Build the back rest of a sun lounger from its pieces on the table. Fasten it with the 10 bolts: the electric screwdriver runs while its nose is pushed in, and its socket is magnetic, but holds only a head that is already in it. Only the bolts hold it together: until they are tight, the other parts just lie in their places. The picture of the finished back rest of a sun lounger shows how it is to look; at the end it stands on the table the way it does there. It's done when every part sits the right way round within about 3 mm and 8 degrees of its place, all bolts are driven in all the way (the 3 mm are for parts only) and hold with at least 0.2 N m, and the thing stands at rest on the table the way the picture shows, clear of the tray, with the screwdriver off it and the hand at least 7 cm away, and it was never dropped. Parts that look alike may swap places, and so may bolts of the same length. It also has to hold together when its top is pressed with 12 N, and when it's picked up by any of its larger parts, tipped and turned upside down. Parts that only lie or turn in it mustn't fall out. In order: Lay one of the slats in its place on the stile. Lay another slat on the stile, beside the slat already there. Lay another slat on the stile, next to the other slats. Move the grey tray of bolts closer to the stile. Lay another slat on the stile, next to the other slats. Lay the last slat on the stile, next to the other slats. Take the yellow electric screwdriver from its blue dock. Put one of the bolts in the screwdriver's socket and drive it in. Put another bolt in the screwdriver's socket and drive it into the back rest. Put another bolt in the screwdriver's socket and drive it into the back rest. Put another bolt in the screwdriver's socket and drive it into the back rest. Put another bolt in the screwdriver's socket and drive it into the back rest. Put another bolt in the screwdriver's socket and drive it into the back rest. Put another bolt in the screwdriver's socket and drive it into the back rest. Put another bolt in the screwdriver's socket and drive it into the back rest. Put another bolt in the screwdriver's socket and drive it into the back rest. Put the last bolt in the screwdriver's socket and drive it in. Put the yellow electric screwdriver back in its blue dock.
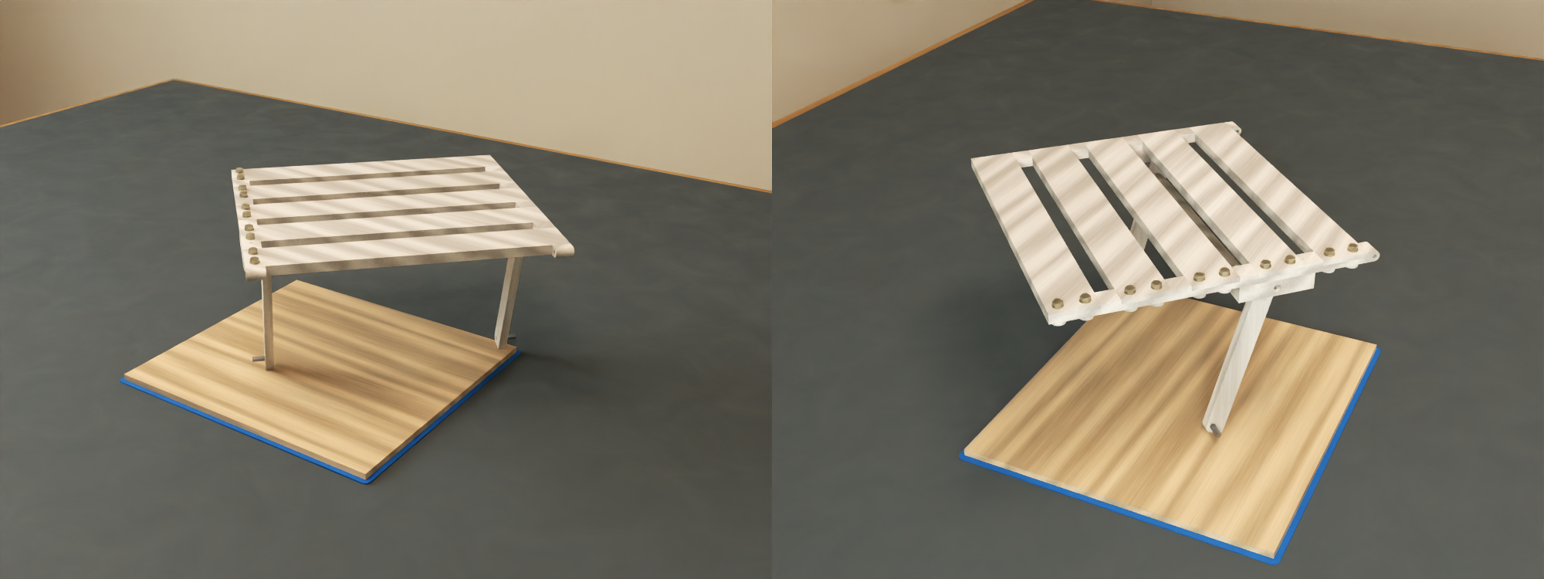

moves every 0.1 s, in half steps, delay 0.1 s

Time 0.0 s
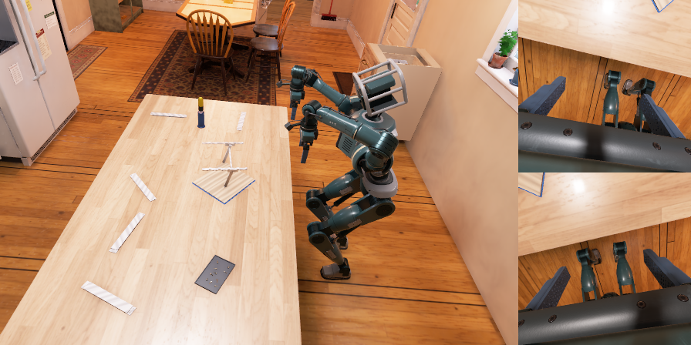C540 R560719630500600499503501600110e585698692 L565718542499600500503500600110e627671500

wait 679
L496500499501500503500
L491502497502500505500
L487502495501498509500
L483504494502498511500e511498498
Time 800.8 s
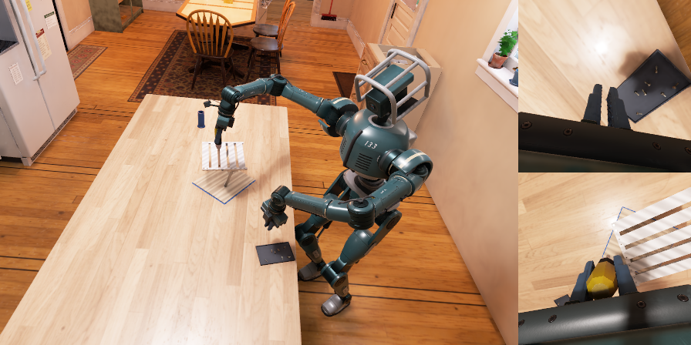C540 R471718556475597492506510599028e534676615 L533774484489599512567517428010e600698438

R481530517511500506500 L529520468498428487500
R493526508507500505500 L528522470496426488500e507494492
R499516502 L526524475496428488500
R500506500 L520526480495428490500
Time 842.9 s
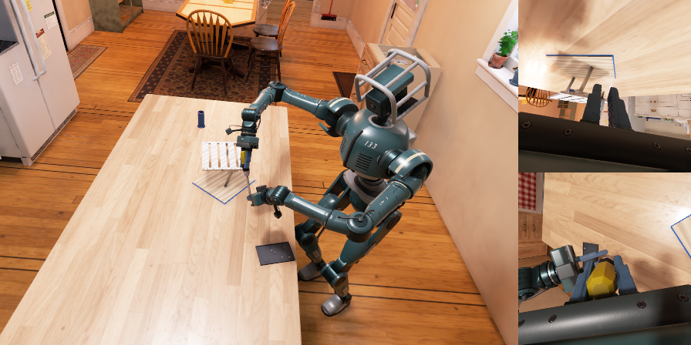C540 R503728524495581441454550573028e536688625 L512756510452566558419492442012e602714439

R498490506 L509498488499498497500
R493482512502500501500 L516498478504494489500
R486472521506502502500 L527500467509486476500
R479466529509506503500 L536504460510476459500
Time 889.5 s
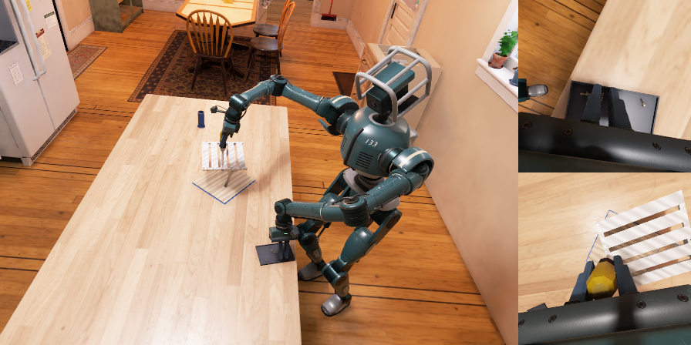C540 R476726561471596499500501600028e536680622 L549789459509590457402500480012e596700443

hold
hold
hold
hold
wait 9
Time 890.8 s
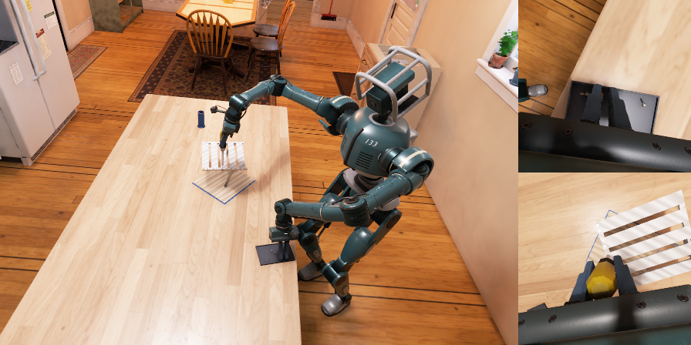C540 R476726561471596499500501600028e536680622 L549789459509590457402500480012e596700443

hold
hold
hold
hold
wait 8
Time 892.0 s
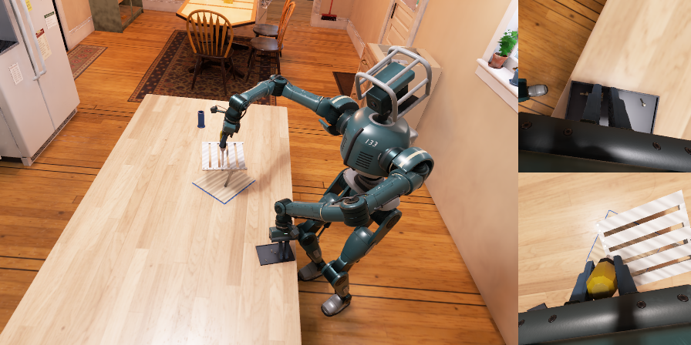C540 R476726561471596499500501600028e536680622 L549789459509590457402500480012e596700443

hold
hold
hold
hold
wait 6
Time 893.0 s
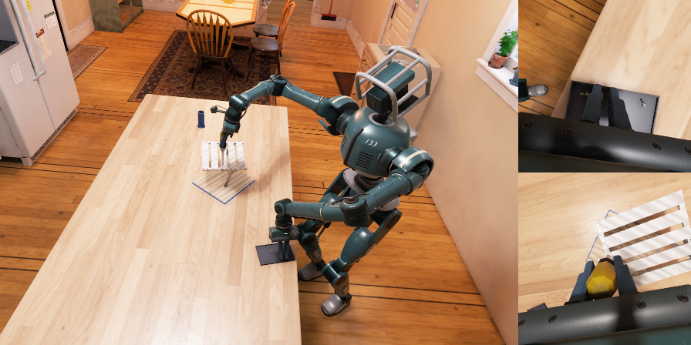C540 R476726561471596499500501600028e536680622 L549789459509590457402500480012e596700443

hold
R502502501 L503506499
R502508501 L503512499
R500510500 L501514498
R500508500 L500514500
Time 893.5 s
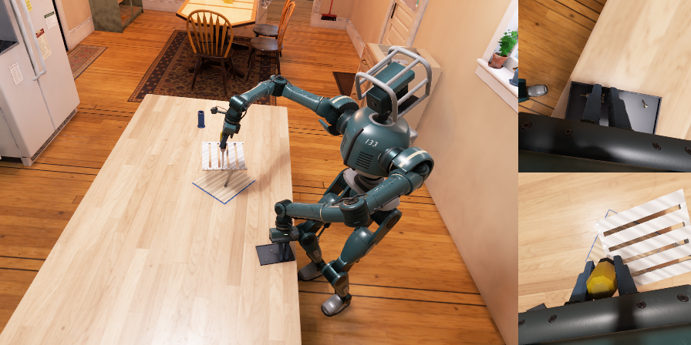C540 R477727561471596499500501600028e536680622 L550790458509590457402500480012e596701443

R500506500 L500512500
R500504500 L500508500
R500502500 L500504500
hold
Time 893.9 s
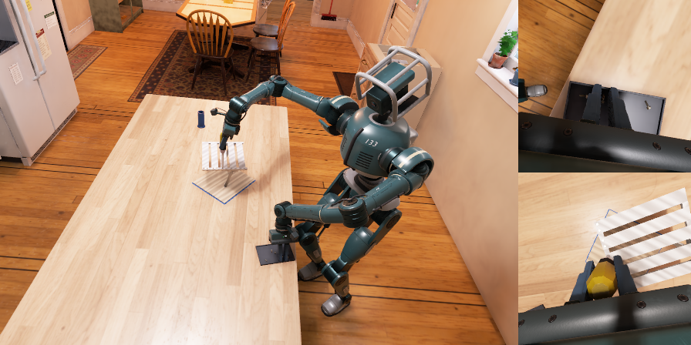C540 R477728561471596499500501600028e536681622 L550792458509590457402500480012e596703444

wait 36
R502500501 L500502500500500500488
hold
R502502501
hold
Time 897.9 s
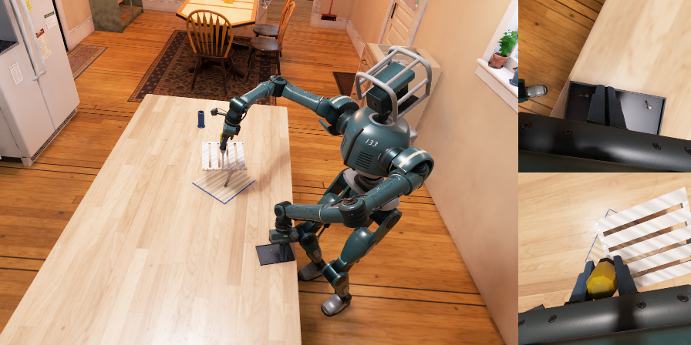C540 R477729561470596499500501600028e536681623 L550792459509590457402500480002e596703444

R503504499
R501504498
R500504500501500498500
R500506500
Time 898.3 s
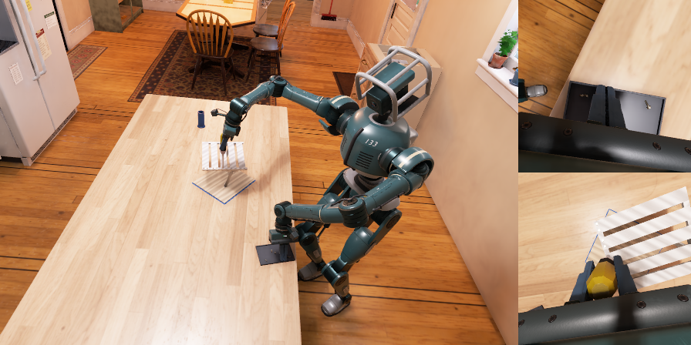C540 R477729561470595499500501600028e536681623 L550792459509590457402500480002e596703444

R500508500
R500510500
R500512500
R500512500
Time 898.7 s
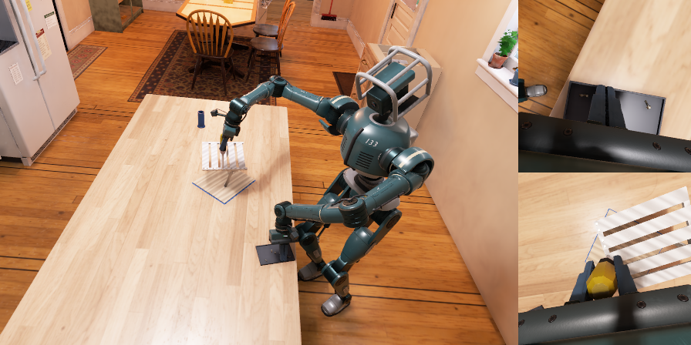C540 R477730561470596499500501600028e536681623 L550792459509590457402500480002e596703444

hold
hold
hold
hold
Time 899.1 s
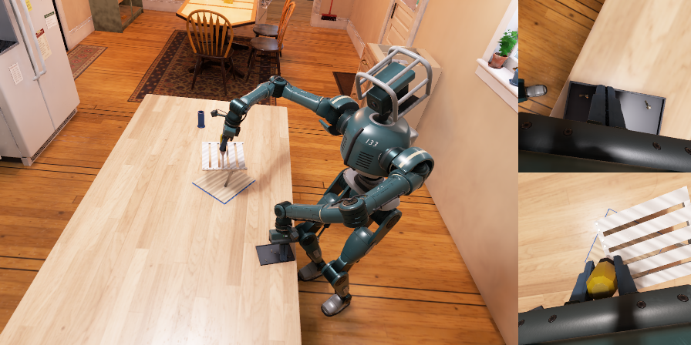C540 R477730561470595499500501600028e536681623 L550792458509590457402500480002e596703444

hold
hold
hold
hold
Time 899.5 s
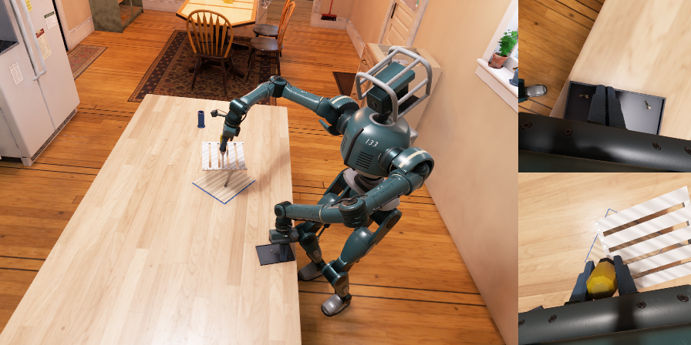C540 R477730561470595499500501600028e536681622 L550792458509590457402500480002e596703444

hold
hold
hold
hold
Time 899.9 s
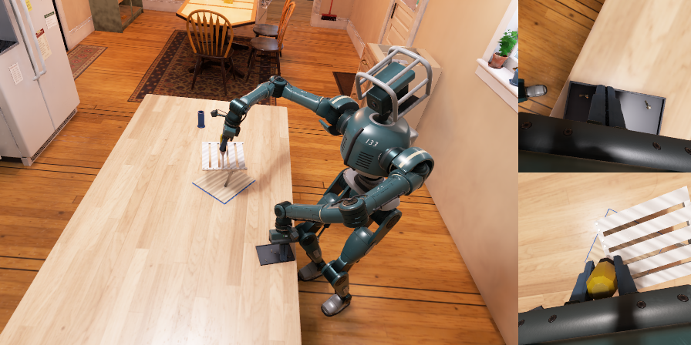C540 R477730561470595499500501600028e536681622 L550792458509590457402500480002e596703444

hold
hold
hold
hold
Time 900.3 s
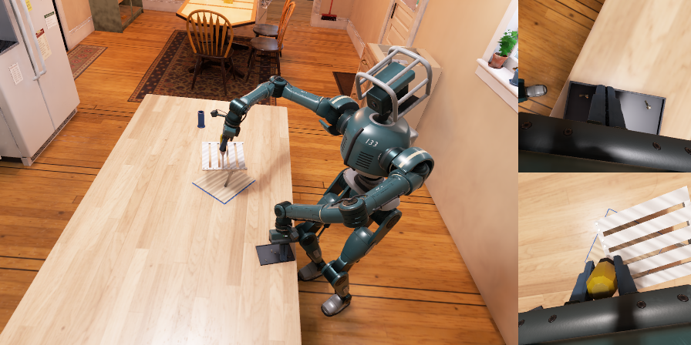C540 R477730561470596499500501600028e536681622 L550792458509590457402500480002e596703444

hold
hold
hold
hold
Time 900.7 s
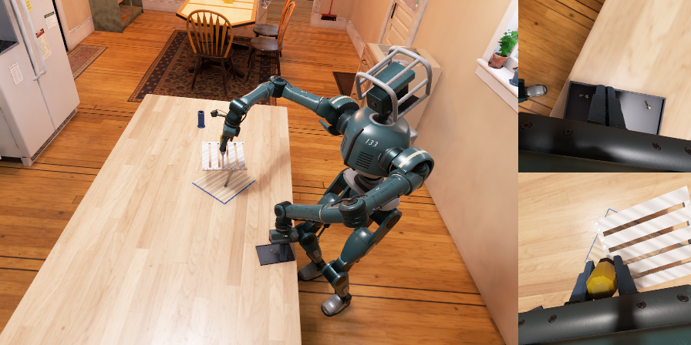C540 R477730561470596499500501600028e536681622 L550792458509590457402500480002e596703444

hold
hold
hold
hold
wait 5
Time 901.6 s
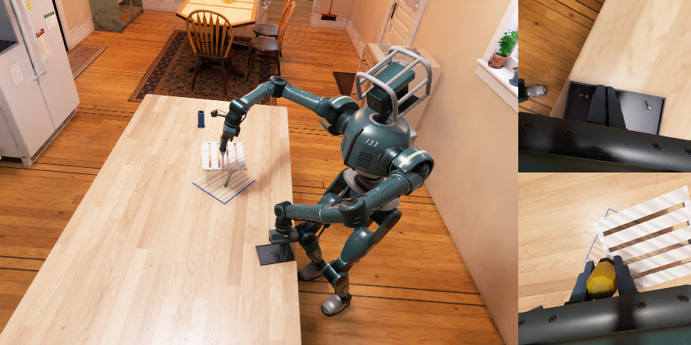C540 R477730561470596499500501600028e536681622 L550792458509590457402500480002e596703444

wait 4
L500498500
R500508500 L500492500
L498482499
R500510500 L497472501504498501500
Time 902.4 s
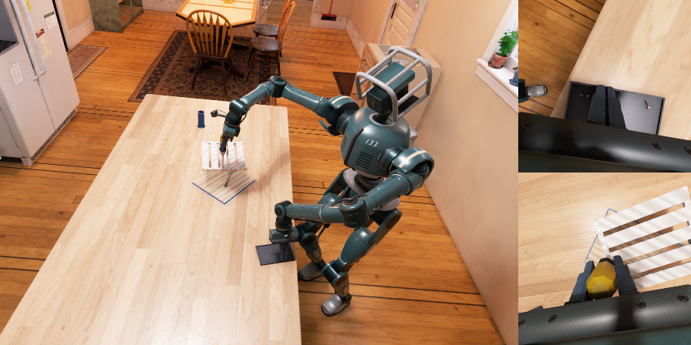C540 R477730561470596499500501600028e536681622 L550790458509590457402500480002e596701444

L493464508508498503500
L488460517513496505500
R500510500 L480458527518494509500
L474460535522492510500
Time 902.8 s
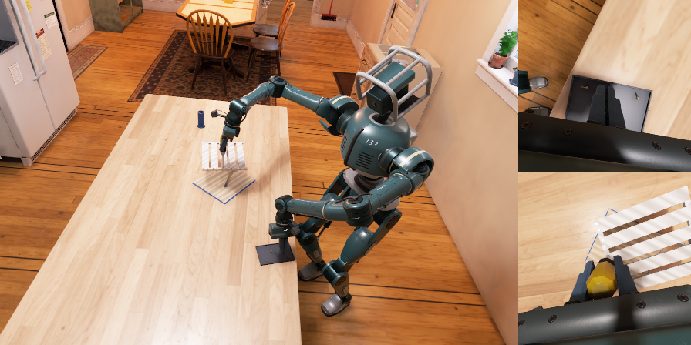C540 R477731561470596499500500600028e535681622 L547782462506594466403497477002e598697440

L468464542522492510500
R500510500 L463468548522492510500
L463474550521494507500
R500510500 L463476550521494507500
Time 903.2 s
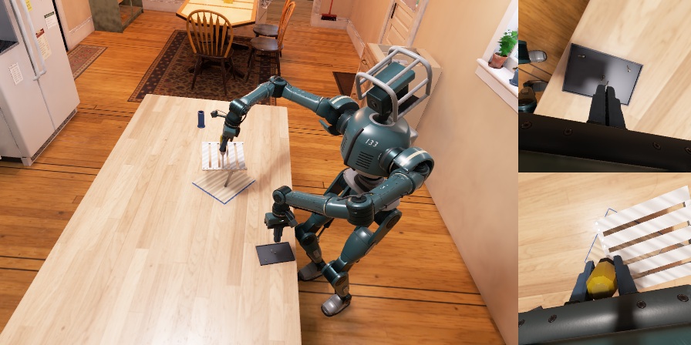C540 R477731561470596500500500600028e535682622 L540774472500598482405495471002e597695441

L462480552521494507500
R500510500 L459480553521494507500
L460480552521494507500
L459482553521494507500
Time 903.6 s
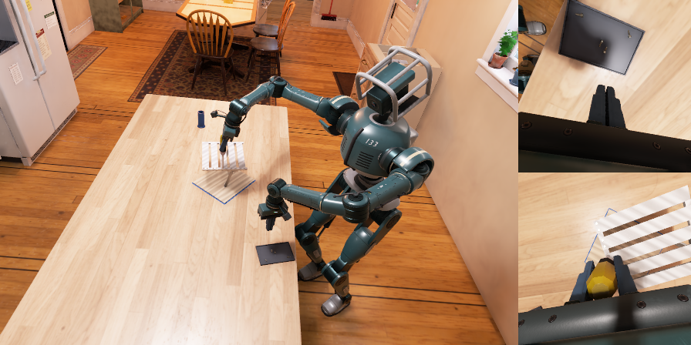C540 R477731561470596500500500600028e535682622 L531769483495600498406494465002e595696445

L462484552521492507500
L461482554521492506500
L461482554521494506500
L461482554521494506500
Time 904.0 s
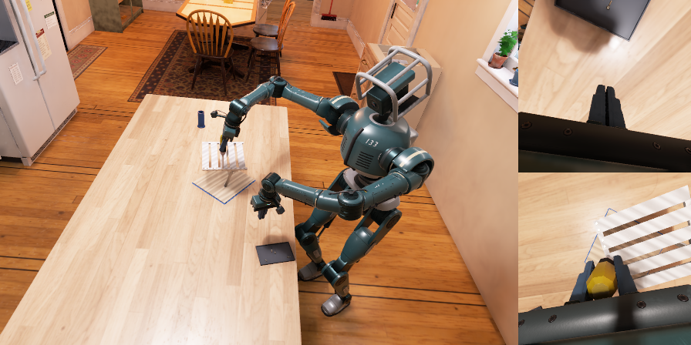C540 R477731561470596500500500600028e535682622 L523766493491599511409496460002e592698449

L464480553523492506500
L465478549525492507500
L472478541521494506500
L480482527516494504500
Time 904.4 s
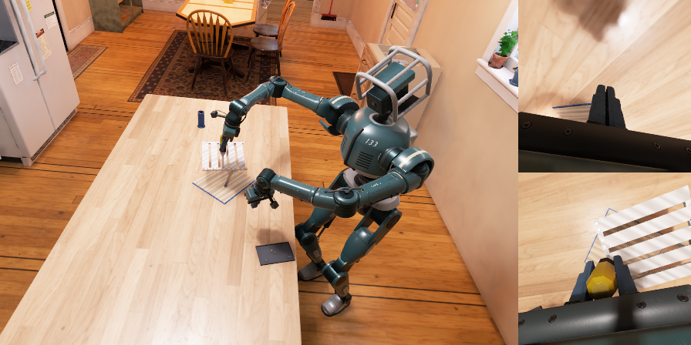C540 R477731561470596499500500600028e535682622 L516761504485595527411499454002e590701454

L488488515510496502500
hold
L499500502502500501500
hold
